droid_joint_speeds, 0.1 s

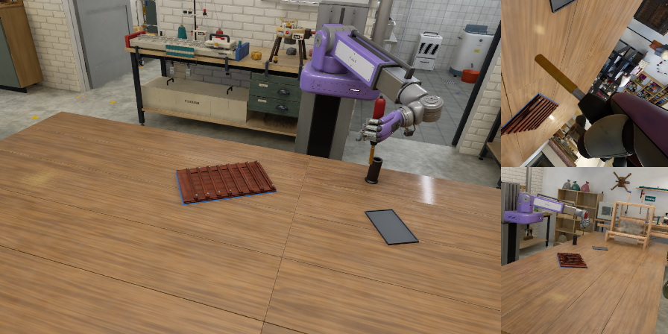R joints -35 81 95 -71 -96 5, 580 118 221, -20 -96 -18, 95 -15 -27, 0, tips 36 64 102, 19 32 73, 5 29 74, -8 26 68, -20 28 65. Torso joints 655. Base. Camera 1623 38 663, -83 -20 -52, -27 96 5

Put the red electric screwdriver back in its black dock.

[-0.42, -0.06, -0.017, -0.09, -0.42, 0.20, 1.00, 0.000, 0.000, 0.000, -0.005, -0.011, 0.008, 0.000, 0.000, 0.000, 0.000, 0.000, 0.000, 0.000, 0.000, 0.000, 0.000, 0.000, 0.000, 0.00]
